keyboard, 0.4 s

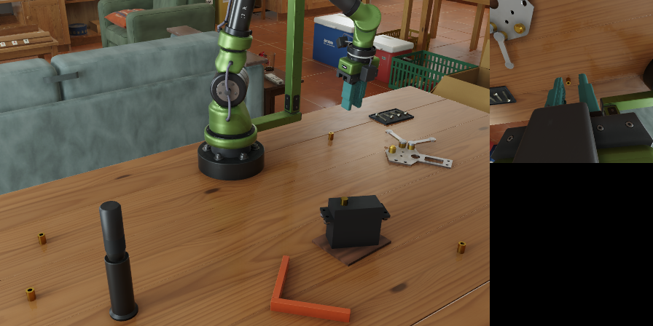R 272 503 1312, -6 99 9, -84 0 -55, 24. Camera 647, 0 46 89, 100 0 0

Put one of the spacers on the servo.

> a16 f57 w54 i2 j1 x1
